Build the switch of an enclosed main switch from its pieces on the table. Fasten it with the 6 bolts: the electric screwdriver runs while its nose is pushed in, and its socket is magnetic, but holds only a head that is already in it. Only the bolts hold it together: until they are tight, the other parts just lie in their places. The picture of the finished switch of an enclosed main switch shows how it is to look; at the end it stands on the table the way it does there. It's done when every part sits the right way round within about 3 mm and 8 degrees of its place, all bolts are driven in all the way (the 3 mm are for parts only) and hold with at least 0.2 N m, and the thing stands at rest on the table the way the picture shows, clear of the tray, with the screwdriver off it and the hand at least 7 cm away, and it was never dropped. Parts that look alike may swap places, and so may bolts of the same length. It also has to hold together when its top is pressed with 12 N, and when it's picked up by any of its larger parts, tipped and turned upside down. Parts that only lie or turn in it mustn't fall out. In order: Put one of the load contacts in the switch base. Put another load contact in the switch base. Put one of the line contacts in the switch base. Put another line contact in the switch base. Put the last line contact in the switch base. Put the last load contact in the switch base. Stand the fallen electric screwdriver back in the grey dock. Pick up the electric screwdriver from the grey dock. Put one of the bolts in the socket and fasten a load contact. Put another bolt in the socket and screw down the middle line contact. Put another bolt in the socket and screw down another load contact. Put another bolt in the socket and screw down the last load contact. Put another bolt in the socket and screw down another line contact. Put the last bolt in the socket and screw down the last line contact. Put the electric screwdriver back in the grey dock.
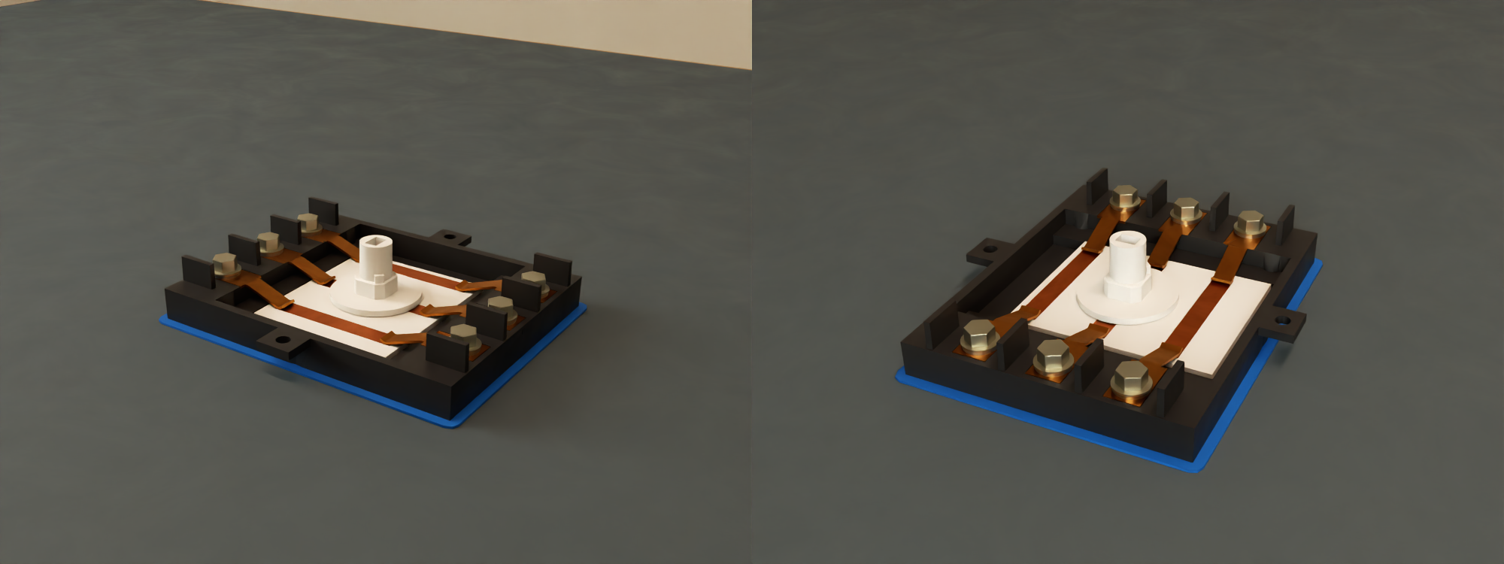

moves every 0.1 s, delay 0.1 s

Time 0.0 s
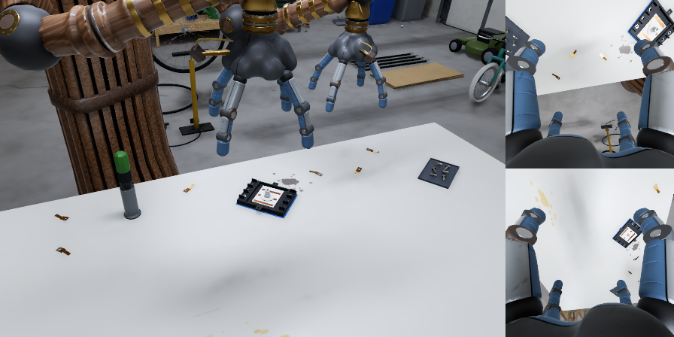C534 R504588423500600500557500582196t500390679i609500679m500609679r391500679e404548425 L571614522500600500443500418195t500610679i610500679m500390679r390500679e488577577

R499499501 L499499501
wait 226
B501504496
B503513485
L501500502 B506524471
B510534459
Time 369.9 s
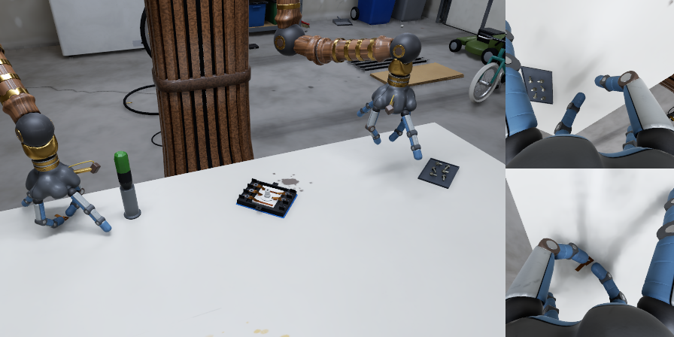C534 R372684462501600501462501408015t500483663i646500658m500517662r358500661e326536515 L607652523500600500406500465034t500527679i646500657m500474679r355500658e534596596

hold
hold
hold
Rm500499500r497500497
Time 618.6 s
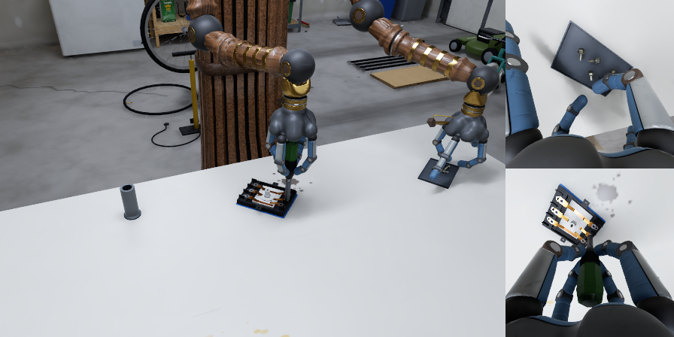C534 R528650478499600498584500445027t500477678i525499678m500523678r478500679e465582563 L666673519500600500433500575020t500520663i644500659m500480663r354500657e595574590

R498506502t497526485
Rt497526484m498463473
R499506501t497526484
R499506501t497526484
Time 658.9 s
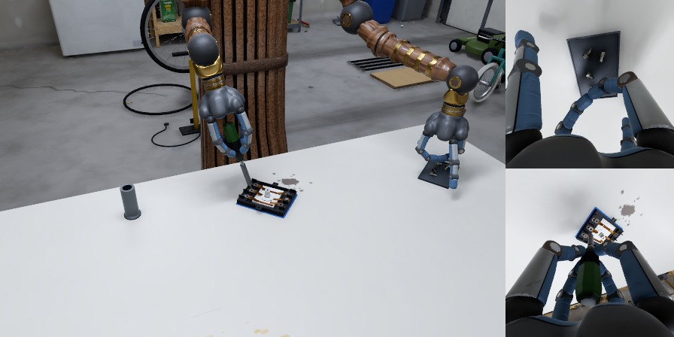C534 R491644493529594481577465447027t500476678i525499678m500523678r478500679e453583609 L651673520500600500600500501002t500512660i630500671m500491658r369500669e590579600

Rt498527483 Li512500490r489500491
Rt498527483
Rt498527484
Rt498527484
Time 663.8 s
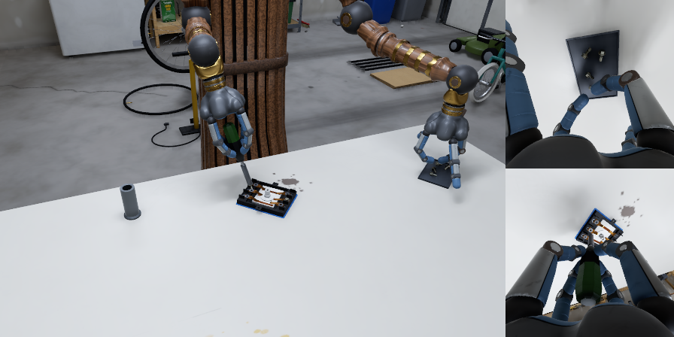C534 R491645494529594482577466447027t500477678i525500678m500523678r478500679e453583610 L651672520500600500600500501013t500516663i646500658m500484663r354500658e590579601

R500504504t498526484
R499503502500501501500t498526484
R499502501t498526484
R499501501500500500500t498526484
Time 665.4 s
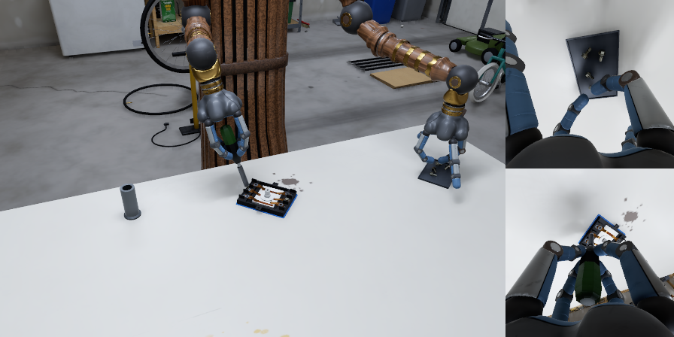C534 R489648496528594482577467446027t500477678i525500678m500523678r478500679e453582612 L651672520500600500600500501013t500516663i646500658m500484663r354500658e590579600

R500499500t498526484
R502499500501500502500t498526484
R505498499502500504500t498526484
R507497498503500506500t498526484
R508497497503500507500t498526484
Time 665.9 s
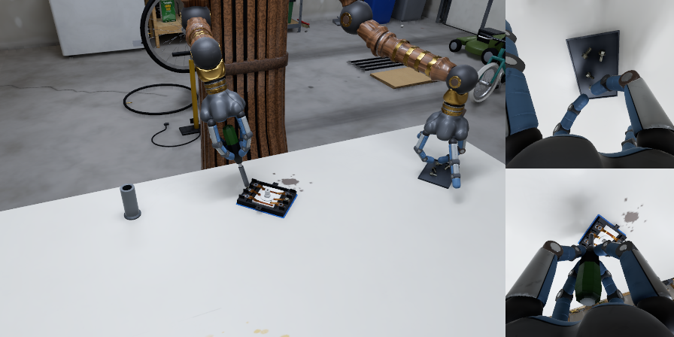C534 R491648496523596485579472445027t500477678i525500678m500523678r478500679e453583609 L651672520500600500600500501013t500516663i646500658m500484663r354500658e590579600

R509497496503499508500t498526484
R509498496504500508500t498526484
R509497495504500508500t498526484
R509497495504500508500t498526484
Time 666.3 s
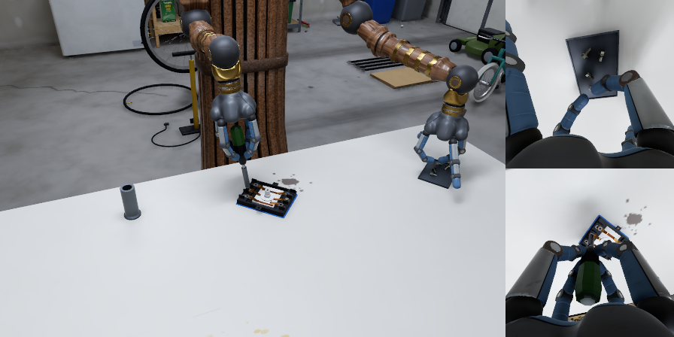C534 R495647494511599490582486444027t500477678i525500678m500523678r478500679e454584600 L651672520500600500600500501013t500516663i646500658m500484663r354500658e590579601

R510498496504499508500t498526484
R510499496504499508500t498526484
R509498496503500507500t498526484
R506498498502500505500t498526484
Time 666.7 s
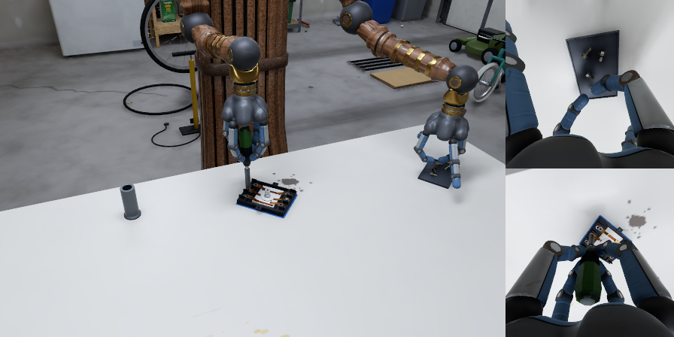C534 R499647492499600496583499444027t500477678i525500678m500523678r478500679e456585589 L651672520500600500600500501013t500516663i646500658m500484663r354500658e590579601

R502499500t498526484
R500499500t498526484
R499498500500500500500t498526484
Rt498526484
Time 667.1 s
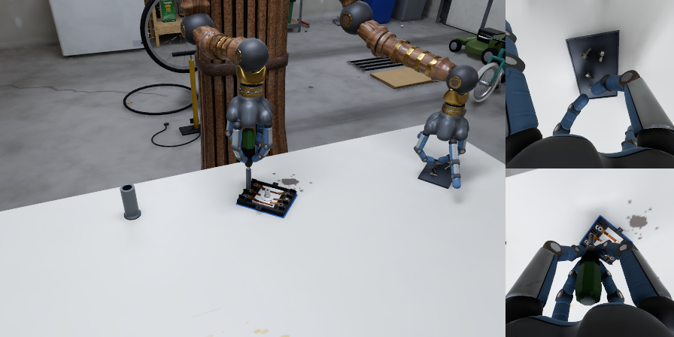C534 R499647491497600497583501445027t500477678i525500678m500523678r478500679e456585588 L651672520500600500600500501013t500516663i646500658m500484663r354500658e590579601

Rt498526484
R500499501t498526484
Rt498526484
Rt498526484
Rt498526484
Rt498526484
Rt498526484
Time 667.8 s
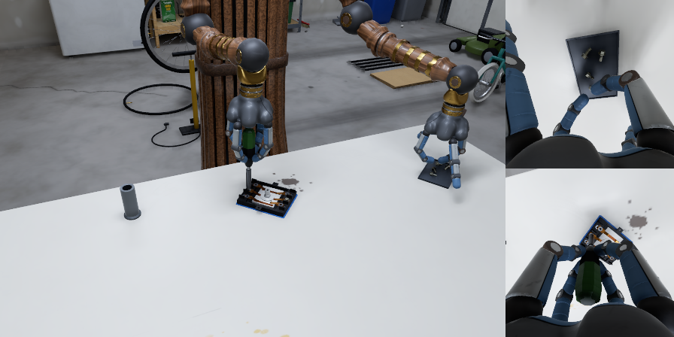C534 R500647491497600497583501445027t500477678i525500678m500523678r478500679e456585587 L651672520500600500600500501013t500516663i646500658m500484663r354500658e590579601

Rt498526484
Rt498526484
Rt498526484
Rt498526484
Rt498526484
Rt498526484
Rt498526484
Rt498526484
Rt498526484
Rt498526484
Rt498526484
Rt498526484
Rt498526484
Rt498526484
Rt499526484
Rt499526484
Rt499526484
Rt499526484
Rt499526484
Rt499526484
Rt499526484
Rt499526484
Rt499526484
Rt499526484
Rt499526484m501464475
Rt499526484
Rt499526484
Rt499526484
Rt499526484
Rt499526484
Rt499526484
Rt499526484
Rt499526484
Rt499526484
R500499501t499526484
R500500501t499526484m500464475
R499501501t499526484
R499502501t499526484
R499503501t499526484
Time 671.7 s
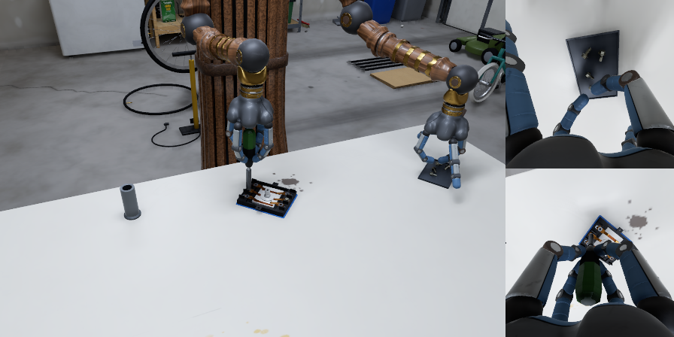C534 R500648491496600497583501445027t500477678i525500678m500523678r478500679e456585587 L651672520500600500600500501013t500516663i646500658m500484663r354500658e590579601

R500503501t499526484
R500504501t499526484
R499504501t499526484
R499504502t499526484
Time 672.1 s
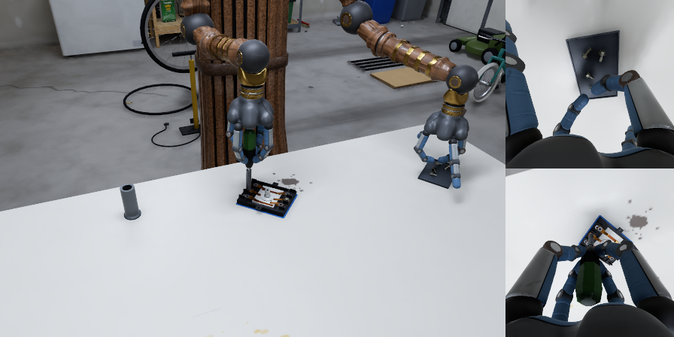C534 R500649491496600497583501445027t500477678i525500678m500523678r478500679e456585587 L651672520500600500600500501013t500516663i646500658m500484663r354500658e590579601

R499505502t499526484
R499505502t499526484
R498505502t499526484
R499505501t499526484
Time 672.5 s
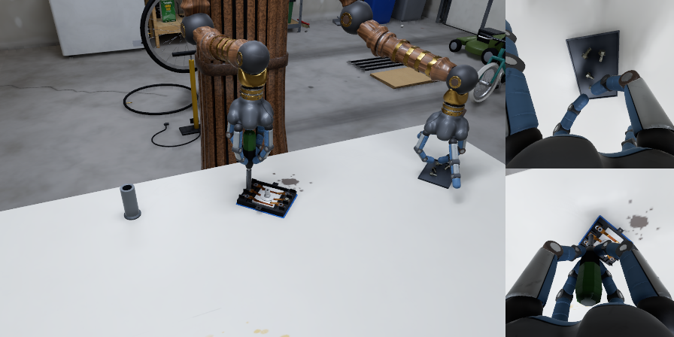C534 R500649491496600497583501445027t500477678i525500678m500523678r478500679e456585587 L651672520500600500600500501013t500516663i646500658m500484663r354500658e590579600

R499506501t499526484
Rt499526484
R499506502t499526484
R499506502t499526484
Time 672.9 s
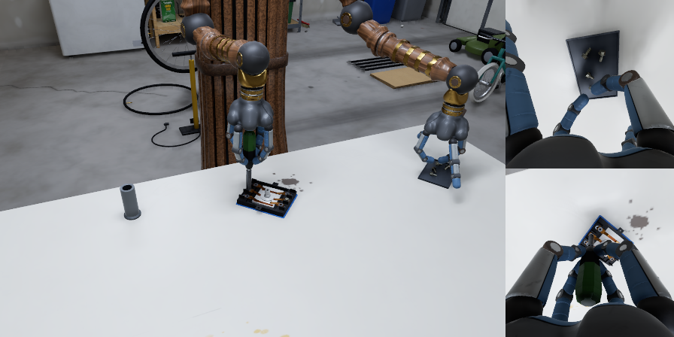C534 R500649491496600497583501445027t500477678i525499678m500523678r478500679e456585587 L651672520500600500600500501013t500516663i646500658m500484663r354500658e590579600

R499507502t499526484
Rt499526484
R499507502t499526484
R499507502t499526484
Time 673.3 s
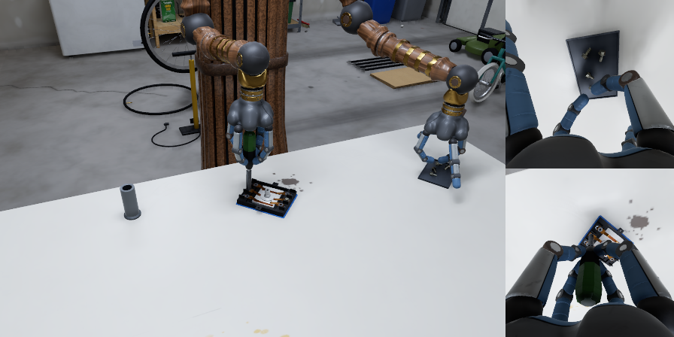C534 R500650491496600497583501445027t500477678i525499678m500523678r478500679e457585587 L651672520500600500600500501013t500516663i646500658m500484663r354500658e590579600

R499507502t499526484
R499507502t499526484
R499508502t499526484
Rt499526484
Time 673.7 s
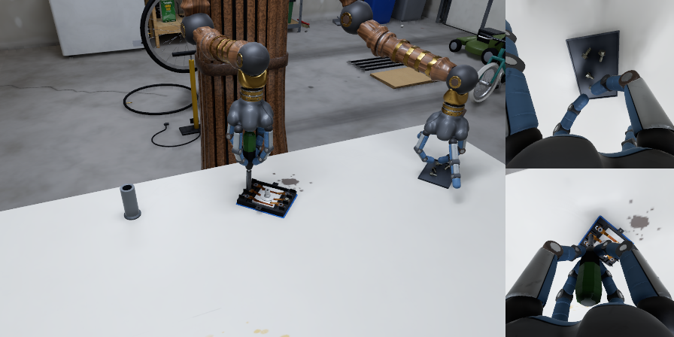C534 R500650491496600497583501445027t500477678i525499678m500523678r478500679e456585587 L651672520500600500600500501013t500516663i646500658m500484663r354500658e590579600

R499507502i463501475m500463474r538500473
hold
hold
Ri463500475
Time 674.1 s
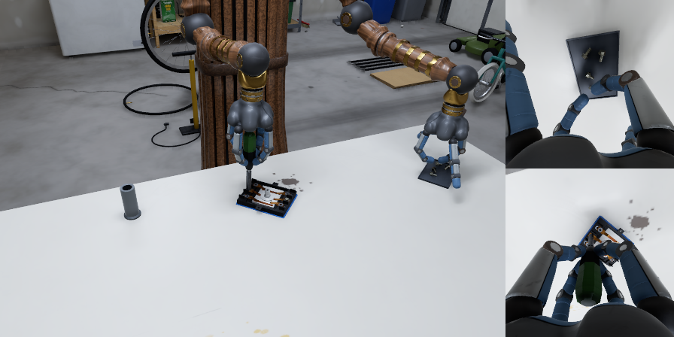C534 R500650491496600497583501445027t500477678i525500678m500523678r478500679e456585587 L651672520500600500600500501013t500516663i646500658m500484663r354500658e590579600

hold
Ri462505475m494463475r536497475
Ri461507474m491463475r534495476
Rr535496475
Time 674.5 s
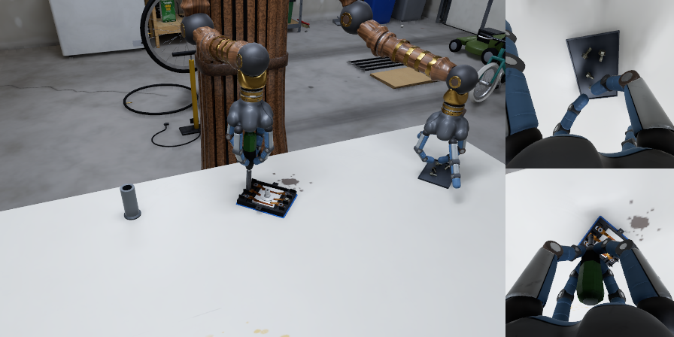C534 R500650491497600497583501445027t500477678i526497678m504523678r480502678e456585587 L651672520500600500600500501013t500516663i646500658m500484663r354500658e590579600

Ri461504474
Rr537498474
Ri463502475m498463474r538498473
hold
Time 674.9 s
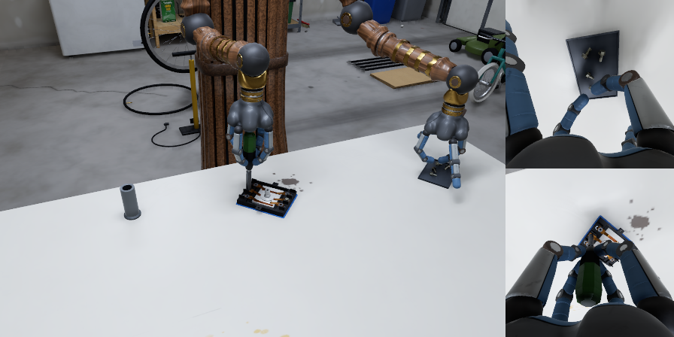C534 R500650491496600497583501445027t500477678i525500677m500523678r478500679e456585587 L651672520500600500600500501013t500516663i646500658m500484663r354500658e590579600

Ri463502476
Rr538499473
hold
hold
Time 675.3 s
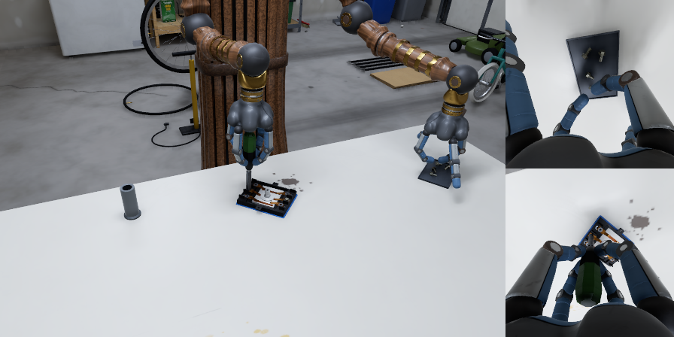C534 R500650491496600497583501445027t500477678i525500678m500523678r478500679e456585587 L651672520500600500600500501013t500516663i646500658m500484663r354500658e590579600

hold
Ri463501476
Rm499463474
hold
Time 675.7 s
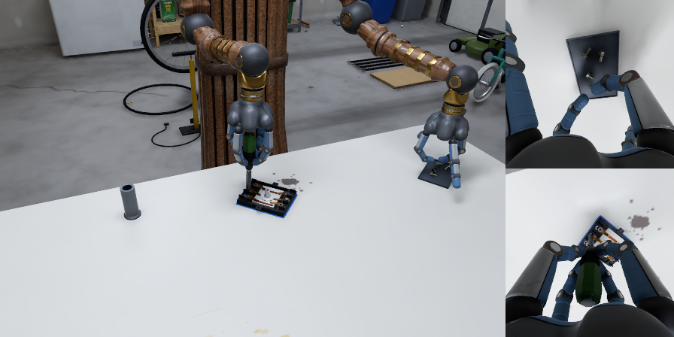C534 R500650491496600497583501445027t500477678i525500678m500523678r478500679e456585587 L651672520500600500600500501013t500516663i646500658m500484663r354500658e590579600

hold
R499504502
R499503502
R499500502
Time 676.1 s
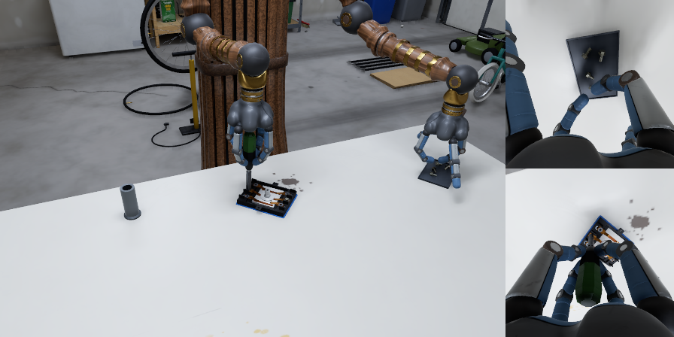C534 R500650491496600497583501445027t500477678i525500678m500523678r478500679e456585587 L651672520500600500600500501013t500516663i646500658m500484663r354500658e590579600

R499497502
R499495502
R498492502
R498486502i463501475
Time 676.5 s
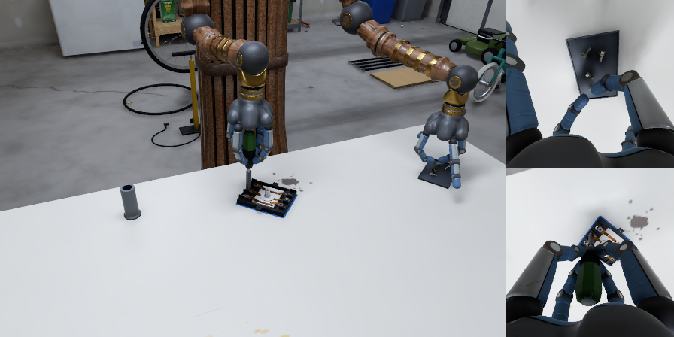C534 R500649492496600497583501445027t500477678i525500678m500523678r478500679e456585588 L651672520500600500600500501013t500516663i646500658m500484663r354500658e590579601

R500480503500500499500
R503476504501498496500
R506475507502495491500m500463474
R510479511502492485500
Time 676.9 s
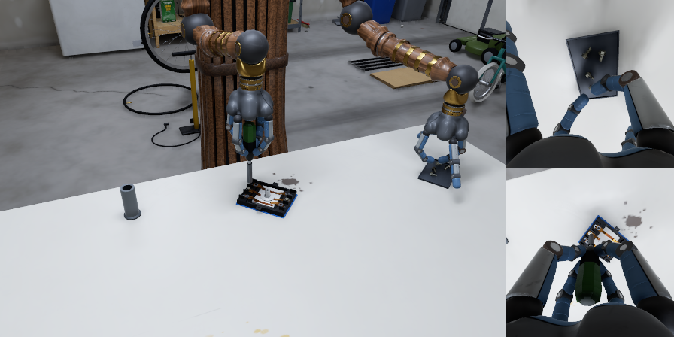C534 R501640493501600498585498447027t500477678i525500678m500523678r478500679e456585589 L651672520500600500600500501013t500516663i646500658m500484663r354500658e590579601

R513485514503490480500
R515493516503488477500
R516500517501488476500
R517508518500489476500
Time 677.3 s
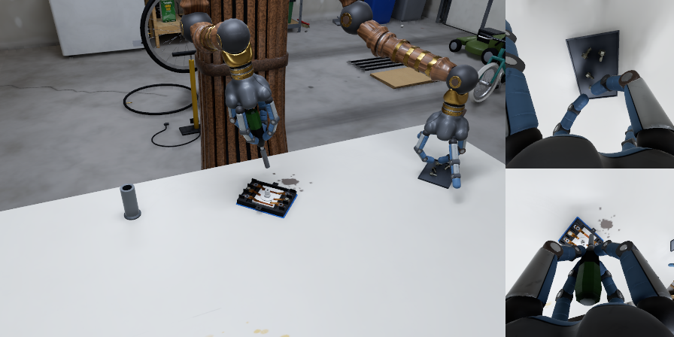C534 R508635499531595504588473460027t500477678i525500678m500523678r478500679e454585596 L651672520500600500600500501013t500516663i646500658m500484663r354500658e590579601

R517514518499489475500
R517521518497490475500
R516528518496491475500r538500473
R515534518496492476500
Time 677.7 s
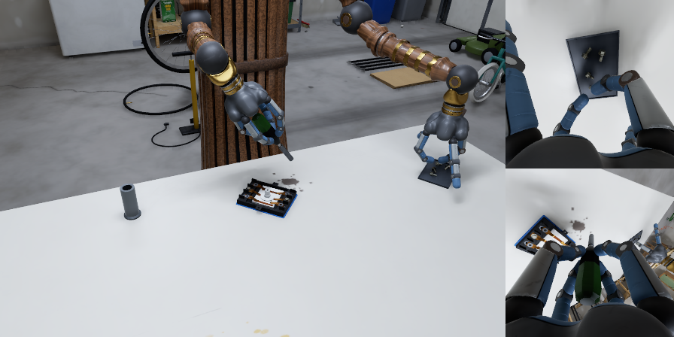C534 R518642507563577509577441475027t500477678i525500678m500523678r478499679e453584604 L651672520500600500600500501013t500516663i646500658m500484663r354500658e590579601

R513535516496494479500
R509530512497496484500i463500475
R505521508497498489500
R502511505498499495500
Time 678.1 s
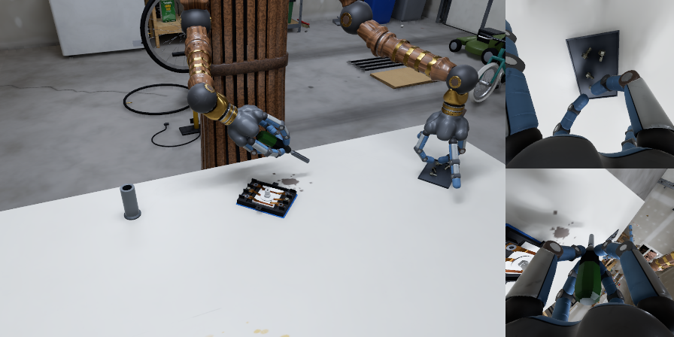C534 R524655513581557513558420485027t500477678i525500678m500523678r478499679e454584603 L651672520500600500600500501013t500516663i646500658m500484663r354500658e590579601

Rm500463475
hold
hold
hold
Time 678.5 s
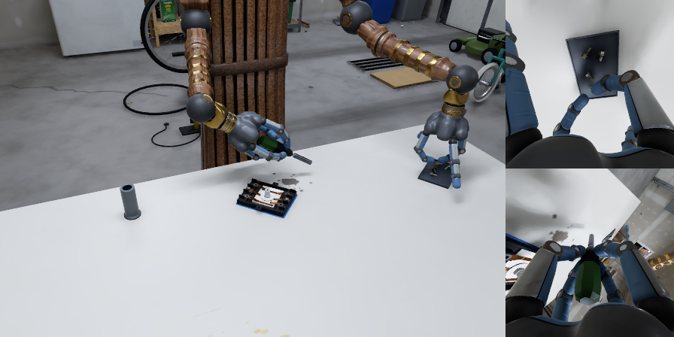C534 R524657514583555512556418486027t500477678i525499678m500523678r478499679e454584603 L651672520500600500600500501013t500516663i646500658m500484663r354500658e590579601

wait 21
Rm501464475
hold
hold
hold
hold
hold
hold
hold
hold
hold
hold
hold
hold
Rt500527483
hold
hold
hold
hold
hold
hold
hold
hold
hold
hold
hold
hold
hold
hold
hold
hold
hold
Rm500464476
hold
hold
Ri463500475
hold
L501501502
L503506503500498500500
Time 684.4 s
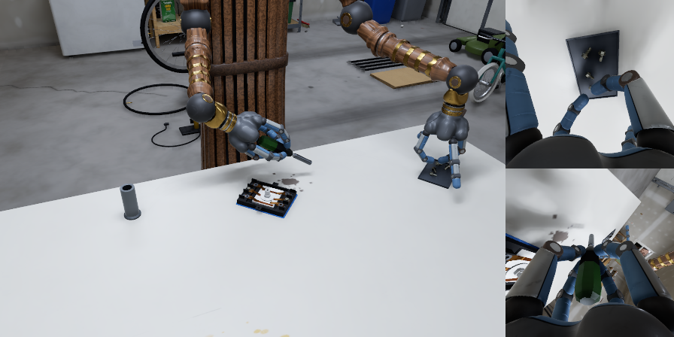C534 R524657514583555512556418486027t500477678i525499678m500523678r478500679e454584603 L651673520500600500600500501013t500516663i646500658m500484663r354500658e590579600

L505512504500496500500
L506517504500495499500
L506517503500496499500
L502513502500498500500
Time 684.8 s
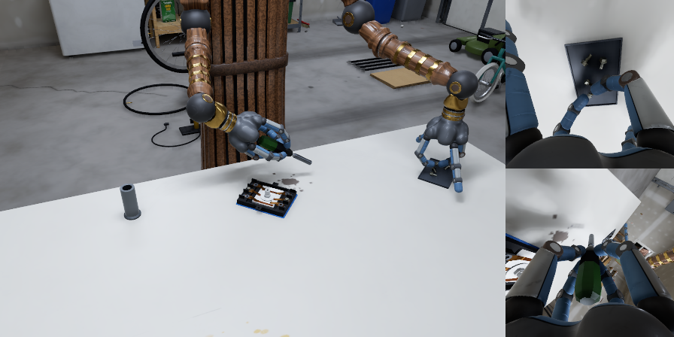C534 R524657514583555512556419486027t500477678i525499678m500523678r478500679e454584603 L654679521500600501600500507013t500516663i646500658m500484663r354500658e592577598

L499508501
L499504501
L499501501
L499500501
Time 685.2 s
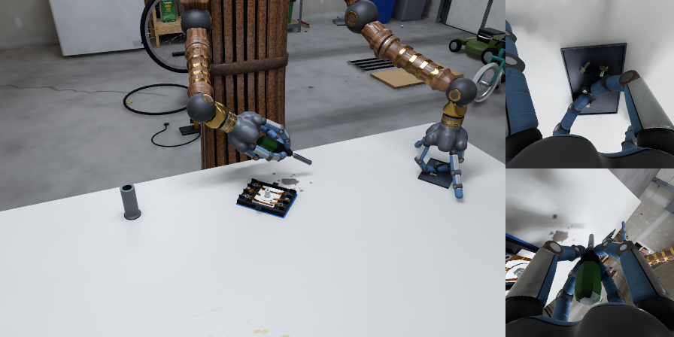C534 R524657514583555512556419486027t500477678i525499678m500523678r478500679e454584603 L654683521500600501600500508013t500516663i646500658m500484663r354500658e593577598

L499500501
hold
Lt500495500m500505500
hold
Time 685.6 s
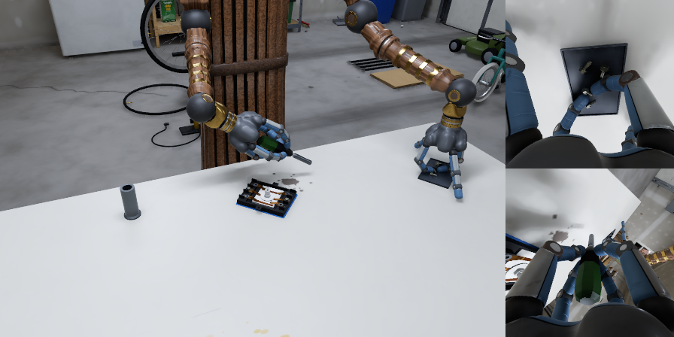C534 R524657514583555512556419486027t500477678i525499678m500523678r478500679e454584603 L654683521500600501600500508012t500515663i646500658m500484663r354500658e593577598

Lt500495500m500505500
Lt500495500m500505500
Lt500495500m500505500
Lt500495500m500505500
